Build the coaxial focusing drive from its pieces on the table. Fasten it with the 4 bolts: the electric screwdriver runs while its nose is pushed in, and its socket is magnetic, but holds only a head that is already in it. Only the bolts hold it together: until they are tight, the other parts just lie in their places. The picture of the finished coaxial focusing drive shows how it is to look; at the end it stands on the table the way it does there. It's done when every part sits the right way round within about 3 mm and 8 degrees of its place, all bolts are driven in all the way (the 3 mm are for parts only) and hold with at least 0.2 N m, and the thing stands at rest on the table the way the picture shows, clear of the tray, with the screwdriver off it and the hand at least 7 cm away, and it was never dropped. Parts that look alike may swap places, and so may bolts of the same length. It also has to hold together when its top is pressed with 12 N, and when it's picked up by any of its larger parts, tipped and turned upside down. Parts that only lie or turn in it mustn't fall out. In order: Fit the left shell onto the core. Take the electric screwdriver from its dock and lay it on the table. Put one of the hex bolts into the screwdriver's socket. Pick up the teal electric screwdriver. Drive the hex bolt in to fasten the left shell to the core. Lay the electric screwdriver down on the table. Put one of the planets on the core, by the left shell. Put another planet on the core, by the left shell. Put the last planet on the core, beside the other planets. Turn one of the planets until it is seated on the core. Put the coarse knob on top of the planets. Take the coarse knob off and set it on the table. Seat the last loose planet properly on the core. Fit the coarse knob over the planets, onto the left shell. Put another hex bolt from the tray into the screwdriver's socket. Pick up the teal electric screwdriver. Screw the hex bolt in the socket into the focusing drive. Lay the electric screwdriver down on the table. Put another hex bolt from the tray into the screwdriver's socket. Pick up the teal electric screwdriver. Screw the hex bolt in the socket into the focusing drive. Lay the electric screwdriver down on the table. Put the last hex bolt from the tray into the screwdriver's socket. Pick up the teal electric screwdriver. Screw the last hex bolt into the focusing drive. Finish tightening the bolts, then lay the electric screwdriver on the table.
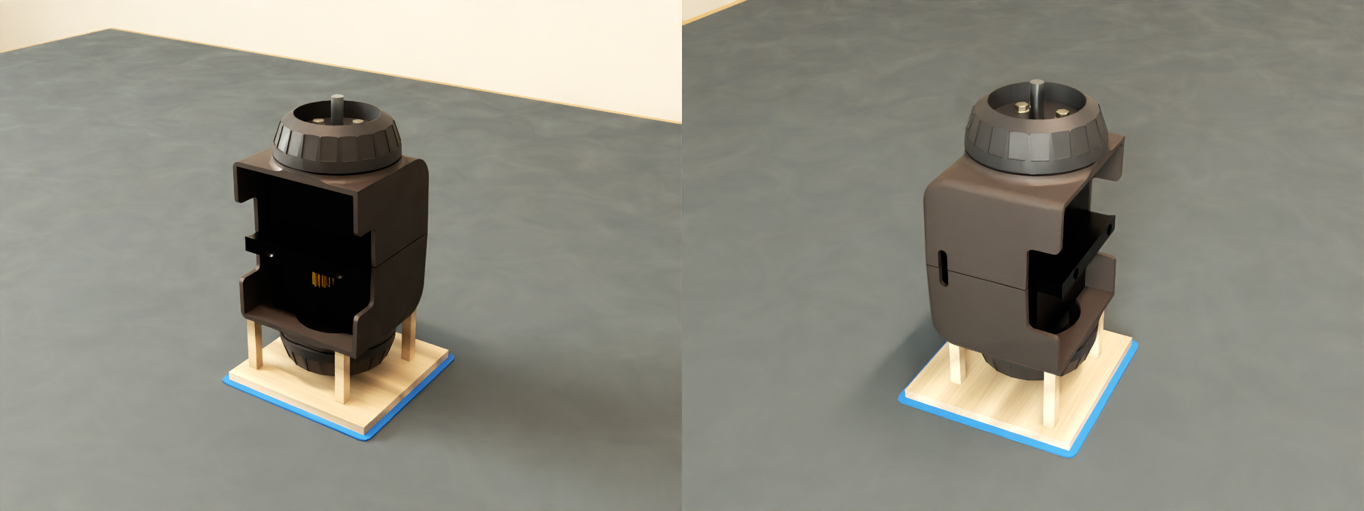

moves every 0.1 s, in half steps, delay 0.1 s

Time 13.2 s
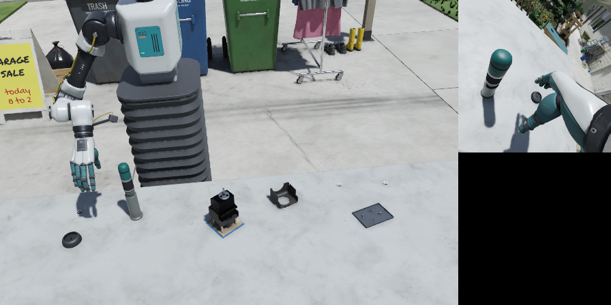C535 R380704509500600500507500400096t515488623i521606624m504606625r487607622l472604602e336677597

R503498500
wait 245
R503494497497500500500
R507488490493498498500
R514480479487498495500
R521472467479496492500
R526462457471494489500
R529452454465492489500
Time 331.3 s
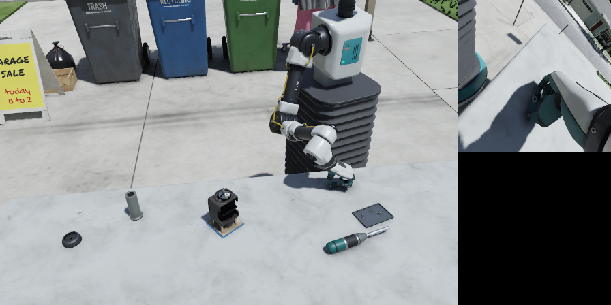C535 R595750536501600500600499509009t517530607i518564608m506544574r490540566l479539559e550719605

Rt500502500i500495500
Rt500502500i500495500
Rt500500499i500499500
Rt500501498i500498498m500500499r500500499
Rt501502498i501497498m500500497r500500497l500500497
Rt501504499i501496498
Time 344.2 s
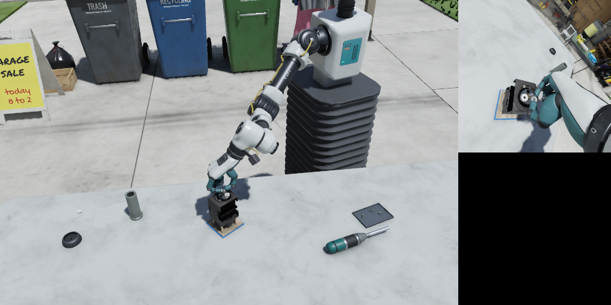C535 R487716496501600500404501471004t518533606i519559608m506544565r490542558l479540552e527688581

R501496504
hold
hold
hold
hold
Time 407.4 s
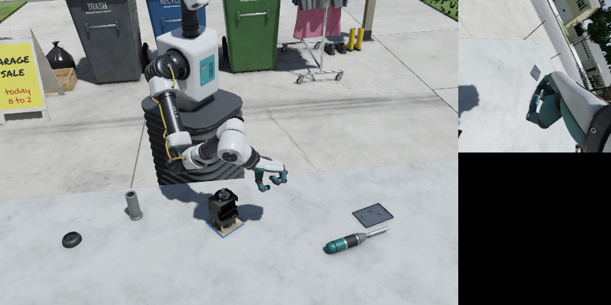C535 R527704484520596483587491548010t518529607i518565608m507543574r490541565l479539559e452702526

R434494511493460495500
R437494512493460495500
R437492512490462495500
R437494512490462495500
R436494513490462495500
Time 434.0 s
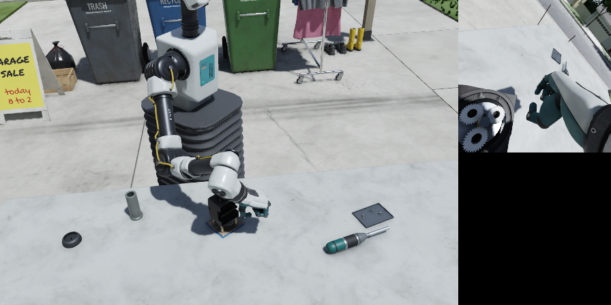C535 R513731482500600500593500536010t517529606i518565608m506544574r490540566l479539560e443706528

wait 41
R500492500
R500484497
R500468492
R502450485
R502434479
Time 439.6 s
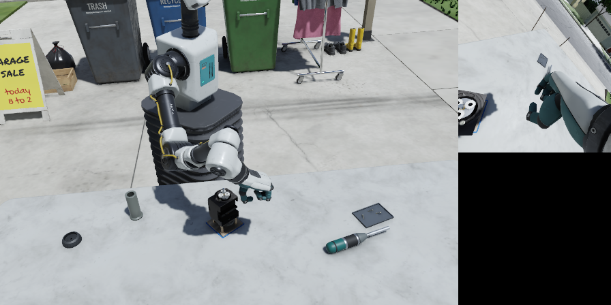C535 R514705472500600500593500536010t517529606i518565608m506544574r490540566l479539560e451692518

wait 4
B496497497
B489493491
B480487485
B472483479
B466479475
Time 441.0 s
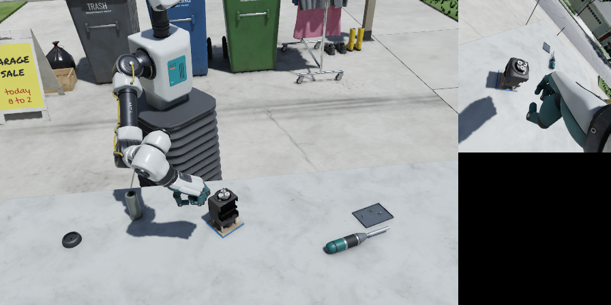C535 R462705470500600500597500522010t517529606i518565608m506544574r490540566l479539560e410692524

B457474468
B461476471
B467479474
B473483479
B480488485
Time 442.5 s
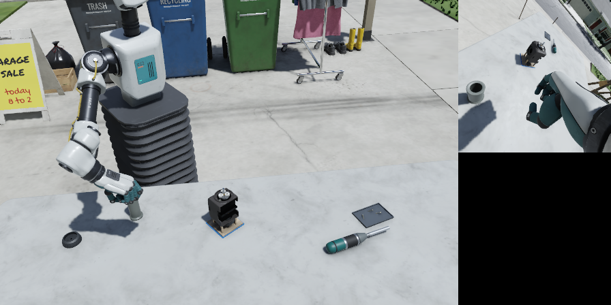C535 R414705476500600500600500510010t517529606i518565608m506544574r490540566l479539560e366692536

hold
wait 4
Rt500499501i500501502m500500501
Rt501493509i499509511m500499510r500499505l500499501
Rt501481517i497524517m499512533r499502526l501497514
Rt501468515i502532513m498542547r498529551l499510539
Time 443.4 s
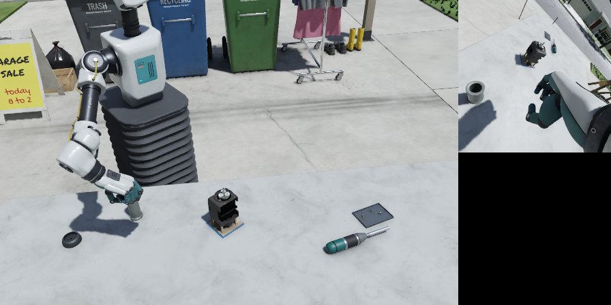C535 R414705476500600500600500510017t518525612i517572616m506542581r490539570l479539561e366692536

Rt500469508i504525505m499555539r498557548l494543546
Rt498478501i503512500m499544517r499557527l492565526
Rt497490498i503507498m500523501r499539504l492553503
Rt497496499i502504499m500512499r500517498l499523494
Rr500508498l500508496
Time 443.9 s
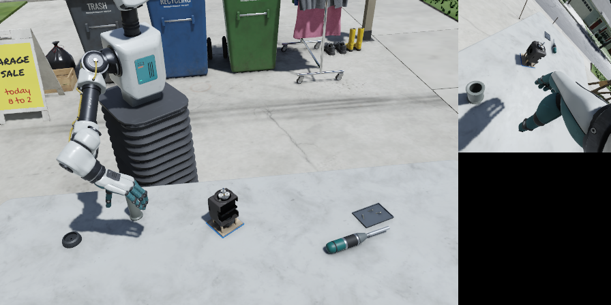C535 R414705476500600500600500510096t516489623i520604625m504600625r488602623l471600605e366692536

Rm500504500
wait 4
R498498504t500508501i500496501m500495500r500494500l501497502
R484502504500498500500t500509501i500488501m500488500r500487500l501491505
R469508504500496500500t500508501i500487501m500488500r500488500
R442518505500492500500t500506500i500495500m500495500r500494500l500493503
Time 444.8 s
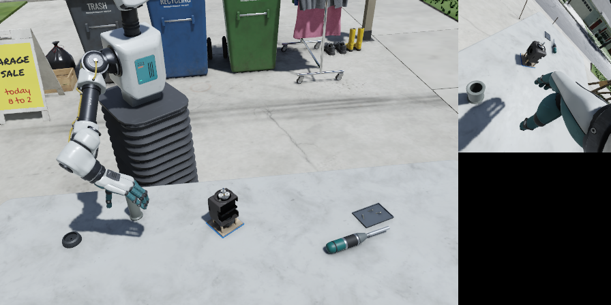C535 R414705476500600500599500510091t515495624i521600625m504601625r488600621l472601604e365692536

R419526507500488500500i500499500r500498500l500497501
R399532509500486500500t500512501i500496501m500498500
R392536510500484500500t500519501i500490501m500494500
R391538511500484500500i500490500m500494500
R391538511500484500500t500492499i500503499m500500499
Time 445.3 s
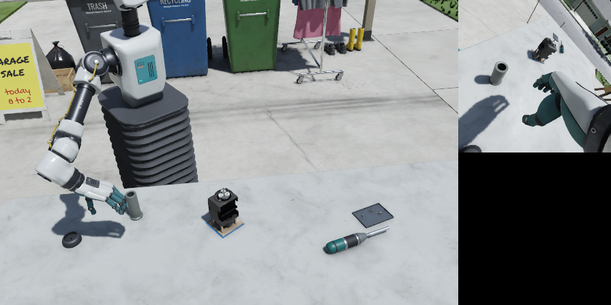C535 R394712477500600500598500519067t515509625i521589626m504592625r488593621l472594607e346690539

R389536510500484500500m500502500
R392536510500484500500t500487499
R399534509500486500500
R410534509500488500500
R433536507500490500500
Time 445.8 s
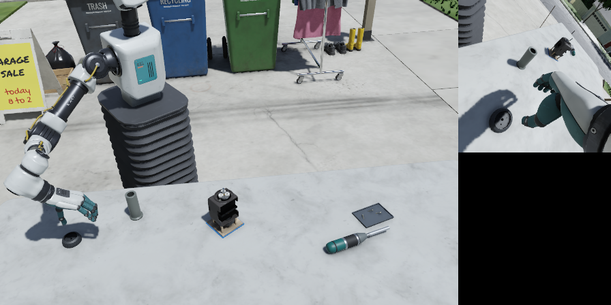C535 R369722478500600500595500532075t515502624i521592625m504592625r488593621l472594607e327684544

R456542505
R480542505
R493536504
R500520503
hold
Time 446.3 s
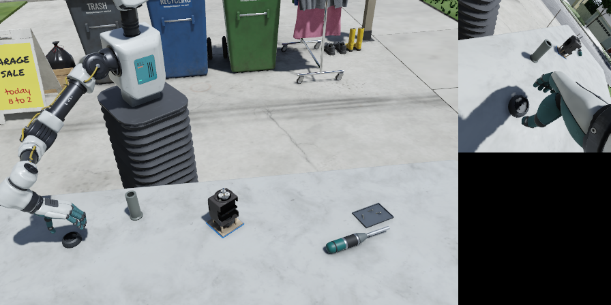C535 R358732479500600500593500536076t515502624i521592625m504592625r488593621l472594607e325684545

hold
R501496504500498500500
hold
hold
R500494503
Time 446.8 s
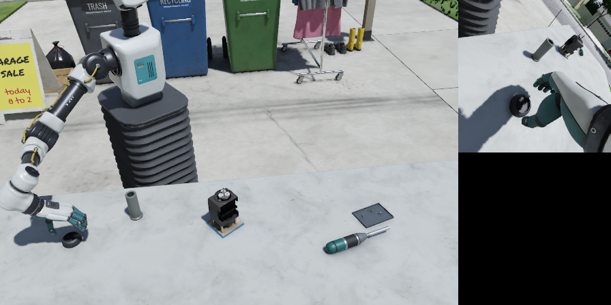C535 R358733479500600500593500537076t515502624i521592625m504592625r488593621l472594607e326685545

hold
hold
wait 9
R498504504
R497516506
R494530508
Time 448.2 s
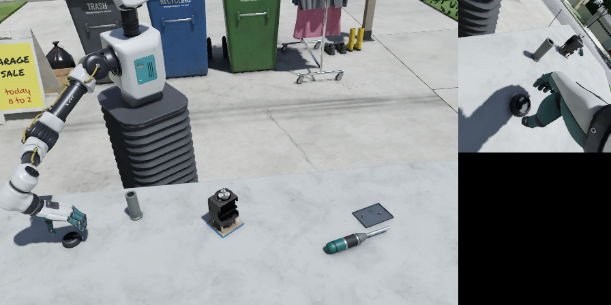C535 R358734479500600500593500537076t515502624i521592625m504592625r488593621l472594607e326685545

R493540510500502500500
R494540508
R495534507
R498524504
R500518503
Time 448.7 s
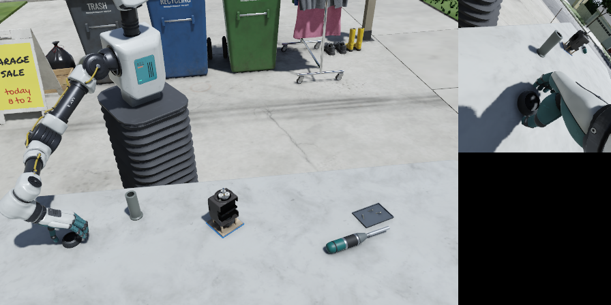C535 R357743480500600500593500536076t515502624i521592625m504592625r488593621l472594607e327688547

R501512504
hold
hold
Rt500502500i500498500m500499500r500498500l500497501
Rt500505500r500496500
Rt500514501i500493501m500496500
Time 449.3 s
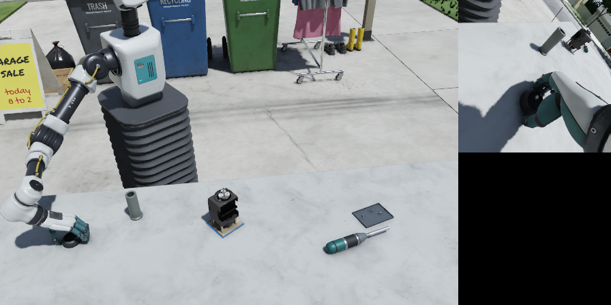C535 R357746480500600500593500536074t515502624i521591625m504592625r488592621l472592608e329689547

Rt501522499i500488500m500493500l500499501
Rt501521499i500488500m500492500
Rt500492499i500503499m500501500
Rt500489499m500502500
Rt500488499i499504500
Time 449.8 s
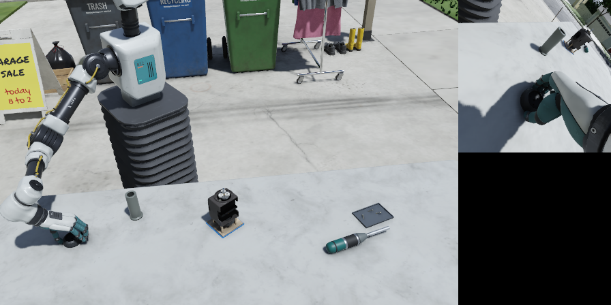C535 R357746480500600500593500536061t515511625i521587625m504588625r488589621l472591609e329689547

Rt500495500i500501500
Rt500500501
Rt500502500
Rt500502500
hold
Rt500509500i500489500m500489500r500489500l500490500
Rt500503500i500497500m500499500r500493500l500494500
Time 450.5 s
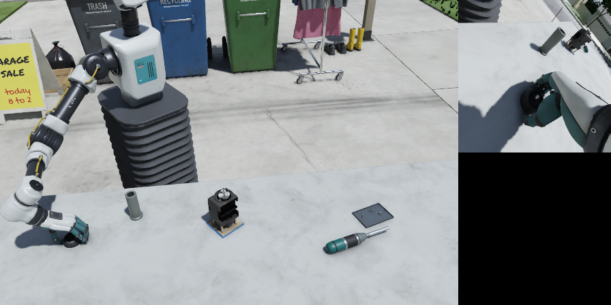C535 R357746480500600500593500536068t515505624i521588625m504588625r488589621l472590609e329689547

Rt500508500i500496500m500498500r500494500l500495500
Rt500508500i500498500m500500499r500498500l500499500
Rt500508500i500496500m500497500r500497500l500497500
Ri500495500m500496500r500497500
Rt500507500l500498500
R501494501i499495500r500498500
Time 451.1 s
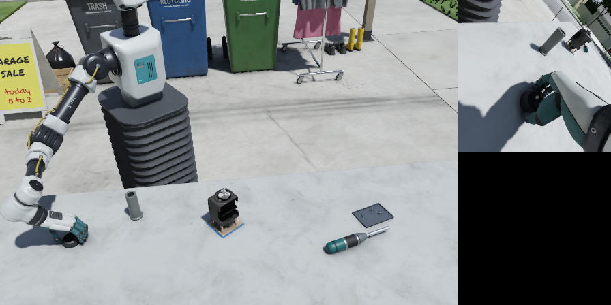C535 R357746480500600500593500536058t515511625i521583625m504584625r488579621l472580609e329689547

R501492501
R501488501t500508499
hold
hold
R501494504i500495500
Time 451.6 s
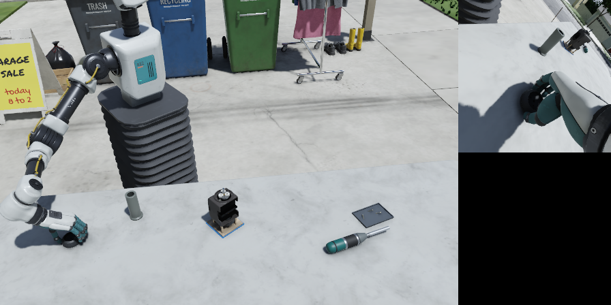C535 R357745480500600500593500536057t515511624i521583625m504584626r488577621l472580609e328689546

hold
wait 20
Rt501508500
hold
hold
hold
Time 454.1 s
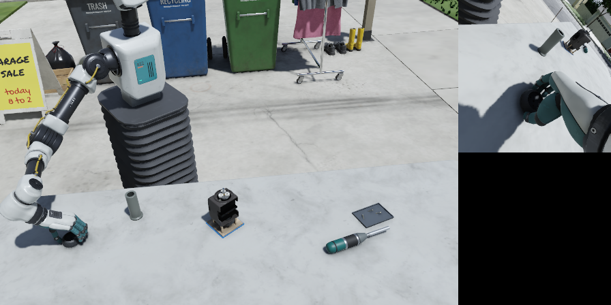C535 R357744480500600500593500536057t515511625i521583626m504584626r488577621l472580609e328689547

R500492503
R500478503
R500460503
R500436503
R500416503
R500404503t500507499
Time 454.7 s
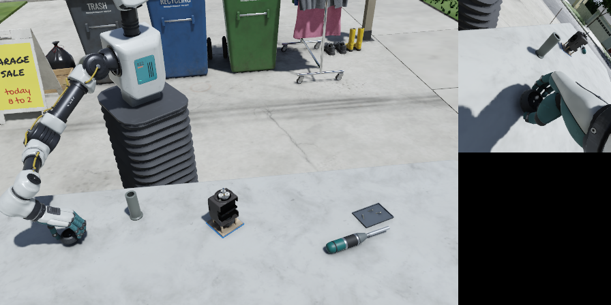C535 R357738480500600500593500536057t515511625i521583626m504584626r488577621l472580609e326686546

R500400503
R500396503
R500398503
R498402504
R500408503
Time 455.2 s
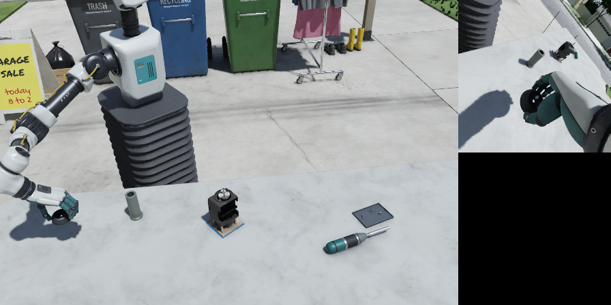C535 R357715480500600500593500536057t515511624i521583626m504584626r488577621l472580609e319675545

R501426504
R503448503
R501472504
hold
hold
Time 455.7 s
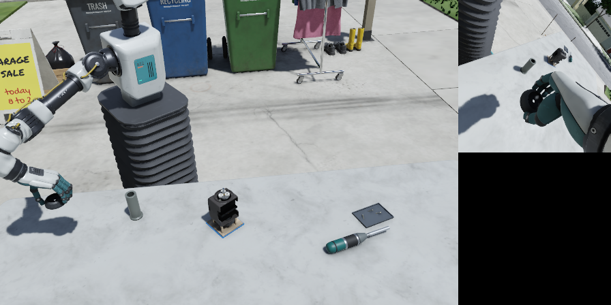C535 R357700480500600500593500536057t515511624i521583626m504584626r488577621l472580609e319670543

hold
hold
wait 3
B501501500
B505507500
B511516500
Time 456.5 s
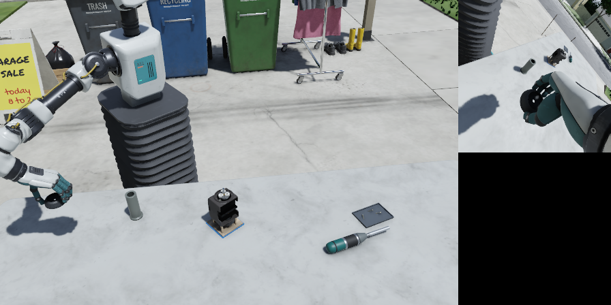C535 R357700480500600500593500536057t515511624i521583626m504584626r488577621l472580609e319670543

R506496503499500501500 B519526501
B525534502
B531542502
B535548501
B539553501
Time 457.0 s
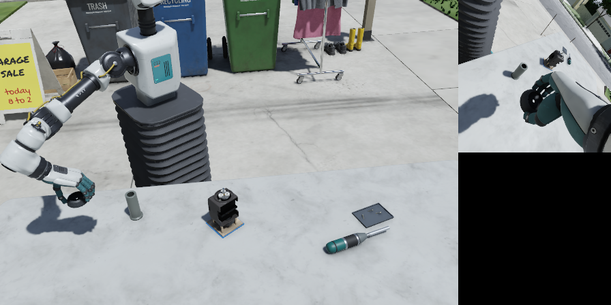C535 R378700480500600500593500537057t515511624i521583626m504584626r488577621l472580609e336669543

R501496501 B541556502
B542558502
Rt499508500 B541556502
B539554502
B536550502
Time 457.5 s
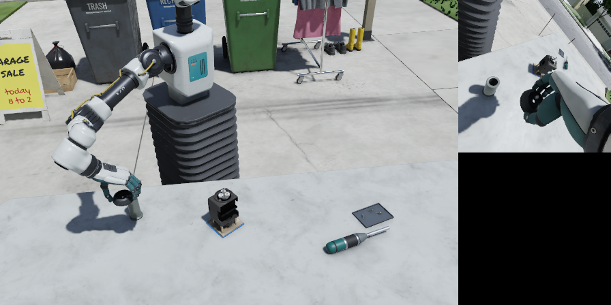C535 R414700480500600500593500537057t515511624i521583626m504584626r488577621l472580609e371669543

Rt501507499 B531543501
B526535501
B521528501
B513518501
B506508500
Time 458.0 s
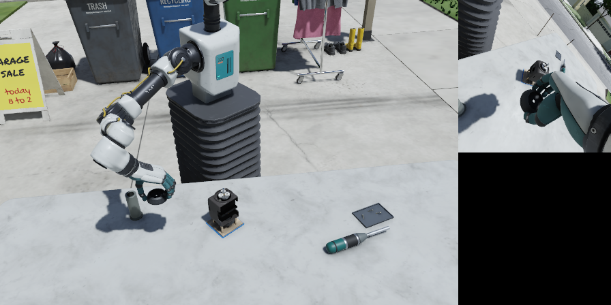C535 R438700480500600500593500538057t515511624i521583626m504584626r488577621l472580609e397669542

hold
hold
hold
hold
Rm500497499
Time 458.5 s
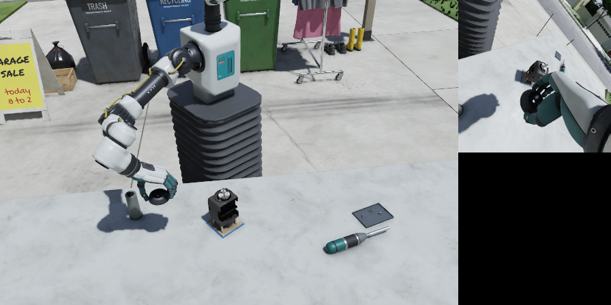C535 R439700480500600500593500538057t515511624i521583626m504584626r488577621l472580609e400669542

Rt501508500
hold
hold
hold
hold
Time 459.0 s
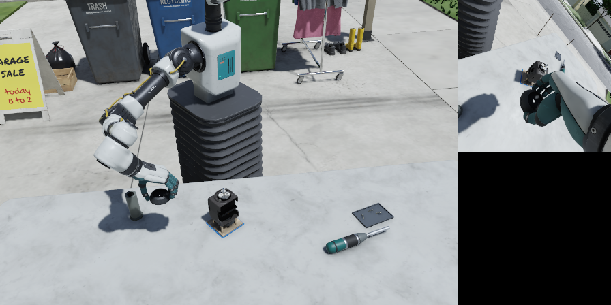C535 R439700480500600500593500538057t515511624i521583626m504583625r488577621l472580609e400669542

Rt500507500
hold
hold
Rt500508500
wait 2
R504496504
R517496509500504500500
R535494514500510500500
R563492521500518500500
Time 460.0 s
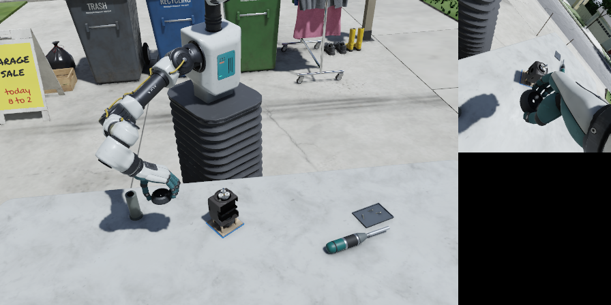C535 R441700480500600500593500536057t515511625i521582626m504583625r488577621l472580609e400670542

R585490528500524500500
R602488531500530500500
R610488534500532500500
R613490534499532499500
R612492533499532499500
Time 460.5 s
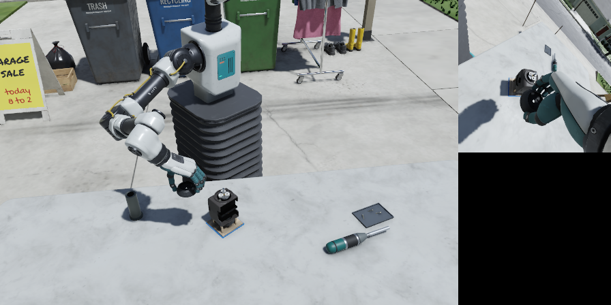C535 R463699486499600500599501515057t515511625i521582626m504583625r488577621l472580609e399672544

R606490533500532497500
R602490531501530499500
R581492526500524500500
R561498520500516500500
R533506513t499507499
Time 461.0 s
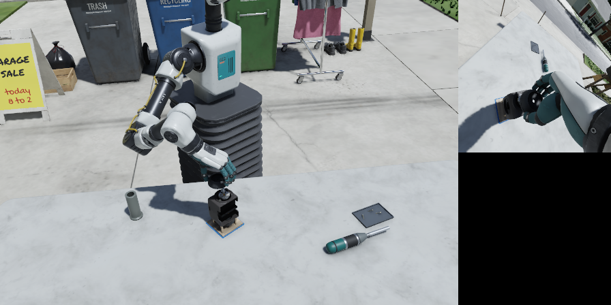C535 R486698493500600501600500492057t515511625i521582626m504583625r488577621l472580609e415689543

R515514508500504500500
R503512503
R500506503t501508499
hold
hold
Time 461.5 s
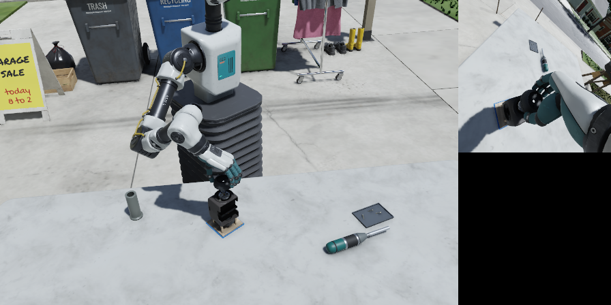C535 R489700494500600501599500489056t514511624i521582626m504583625r488577621l472580609e420694544

hold
Rt500507500m500497500
hold
hold
hold
hold
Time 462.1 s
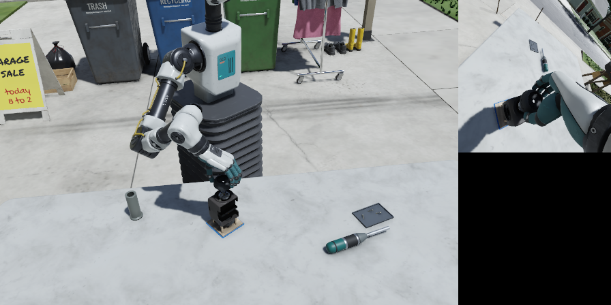C535 R489700494500600501599500489057t515511624i521582626m504583625r488577621l472580609e420694544

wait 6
Rt501508500
hold
hold
hold
hold
Rt500507499
hold
hold
hold
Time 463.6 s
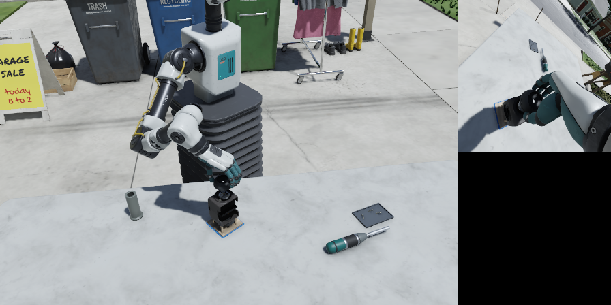C535 R489700494500600501599500489056t515511624i521582626m503583625r488577621l472580609e420694544

Rm501498500
hold
hold
Rm500497500
hold
